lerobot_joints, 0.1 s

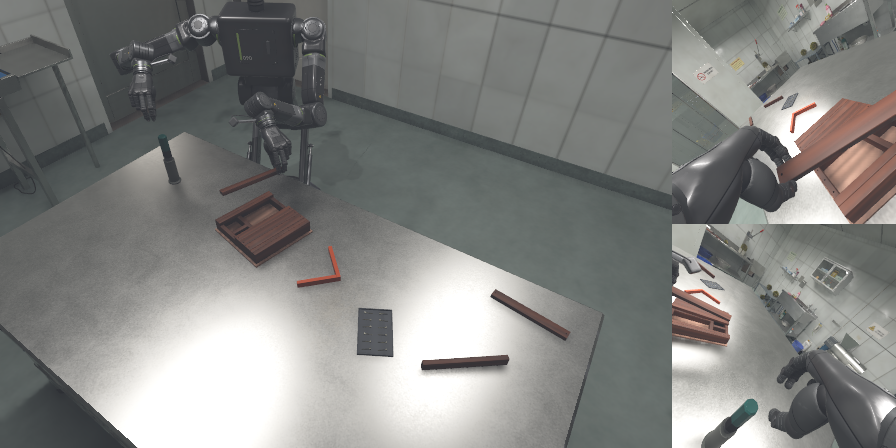R joints 45 67 -26 123 57 -68 32, 489 -292 273, 28 7 -96, 93 20 29, 36, tips 15 21 124, 24 73 126, 6 72 125, -10 40 66, -21 39 60. L joints 45 3 -31 89 -23 -99 56, 605 153 157, 22 15 -96, -77 -58 -27, 21, tips 15 -28 124, 23 -64 125, 7 -64 125, -10 -42 56, -22 -42 51. Torso joints 278. Base. Camera 1836 427 1059, -73 -5 -68, -7 100 1
{"right_j1.pos": 44.7, "right_j2.pos": 67.0, "right_j3.pos": -25.7, "right_j4.pos": 123.0, "right_j5.pos": 57.2, "right_j6.pos": -67.6, "right_j7.pos": 32.3, "right_grip.pos": 37, "right_thumb_x.pos": 15.0, "right_thumb_y.pos": 21.3, "right_thumb_z.pos": 124.5, "right_index_x.pos": 23.8, "right_index_y.pos": 72.6, "right_index_z.pos": 125.6, "right_middle_x.pos": 6.4, "right_middle_y.pos": 72.1, "right_middle_z.pos": 124.9, "right_ring_x.pos": -9.8, "right_ring_y.pos": 40.0, "right_ring_z.pos": 65.9, "right_little_x.pos": -21.5, "right_little_y.pos": 38.6, "right_little_z.pos": 59.7, "left_j1.pos": 45.4, "left_j2.pos": 3.2, "left_j3.pos": -30.9, "left_j4.pos": 89.4, "left_j5.pos": -23.1, "left_j6.pos": -98.8, "left_j7.pos": 55.6, "left_grip.pos": 22, "left_thumb_x.pos": 14.7, "left_thumb_y.pos": -27.9, "left_thumb_z.pos": 124.0, "left_index_x.pos": 23.0, "left_index_y.pos": -64.3, "left_index_z.pos": 125.3, "left_middle_x.pos": 6.6, "left_middle_y.pos": -64.4, "left_middle_z.pos": 125.2, "left_ring_x.pos": -9.8, "left_ring_y.pos": -42.4, "left_ring_z.pos": 56.1, "left_little_x.pos": -21.8, "left_little_y.pos": -41.6, "left_little_z.pos": 51.0, "t1.pos": 277.7, "forward.pos": 0.0, "left.pos": 0.0, "turn_left.pos": 0.0}

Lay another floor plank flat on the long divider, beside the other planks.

{"right_j1.pos": 42.8, "right_j2.pos": 68.9, "right_j3.pos": -24.6, "right_j4.pos": 123.8, "right_j5.pos": 56.6, "right_j6.pos": -65.4, "right_j7.pos": 32.8, "right_grip.pos": 38, "right_thumb_x.pos": 15.1, "right_thumb_y.pos": 20.7, "right_thumb_z.pos": 123.7, "right_index_x.pos": 23.7, "right_index_y.pos": 72.2, "right_index_z.pos": 124.8, "right_middle_x.pos": 6.9, "right_middle_y.pos": 71.9, "right_middle_z.pos": 124.9, "right_ring_x.pos": -9.9, "right_ring_y.pos": 40.0, "right_ring_z.pos": 65.8, "right_little_x.pos": -21.4, "right_little_y.pos": 38.6, "right_little_z.pos": 59.6, "left_j1.pos": 47.6, "left_j2.pos": 2.3, "left_j3.pos": -24.8, "left_j4.pos": 82.3, "left_j5.pos": -18.8, "left_j6.pos": -97.6, "left_j7.pos": 57.4, "left_grip.pos": 7, "left_thumb_x.pos": 19.0, "left_thumb_y.pos": -58.0, "left_thumb_z.pos": 112.0, "left_index_x.pos": 21.0, "left_index_y.pos": -48.2, "left_index_z.pos": 119.3, "left_middle_x.pos": 5.3, "left_middle_y.pos": -50.0, "left_middle_z.pos": 119.0, "left_ring_x.pos": -9.8, "left_ring_y.pos": -42.6, "left_ring_z.pos": 55.8, "left_little_x.pos": -21.5, "left_little_y.pos": -41.6, "left_little_z.pos": 51.0, "t1.pos": 277.6, "forward.pos": 0.1, "left.pos": 0.1, "turn_left.pos": 0.0}
